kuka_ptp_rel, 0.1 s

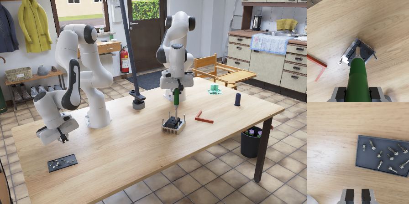R joints -38 4 -12 146 19 40 116, 346 -666 131, 5 24 -97, -1 -97 -24, 10. L joints 16 7 25 117 -3 56 18, 493 -10 289, 0 -1 -100, -42 -91 1, 30. Camera 1549 -870 845, -76 50 -41, 56 83 -3

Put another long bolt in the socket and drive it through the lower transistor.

R: PTP_REL {A1 0.36, A2 0.22, A3 -0.46, A4 0.16, A5 -0.61, A6 -0.84, A7 1.38}
R: GRIP(9.9)
L: GRIP(0.2)
